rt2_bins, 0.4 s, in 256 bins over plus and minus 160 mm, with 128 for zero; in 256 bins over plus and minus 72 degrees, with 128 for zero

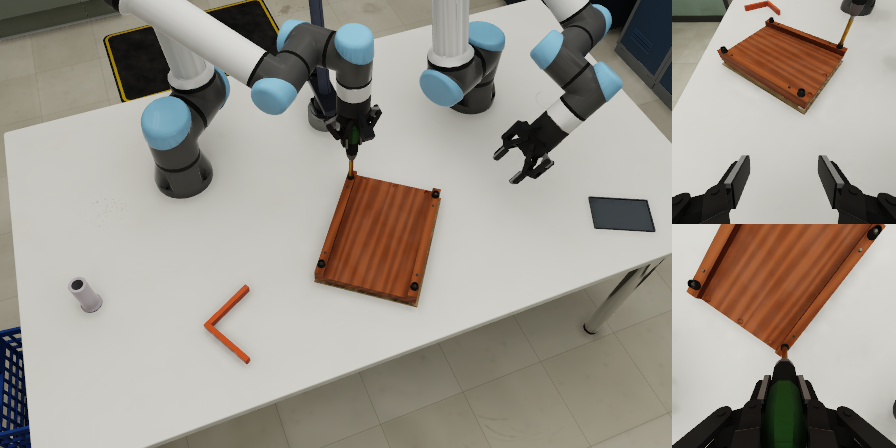R 254 -25 198, -1 1 -100, 0 -100 -1, 28. L 419 310 138, 0 -64 -77, -100 0 0, 71. Camera 1102 -385 1228, -52 19 -83, 35 94 0

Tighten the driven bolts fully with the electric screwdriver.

0 128 127 130 128 128 128 255 128 128 128 128 128 128 44
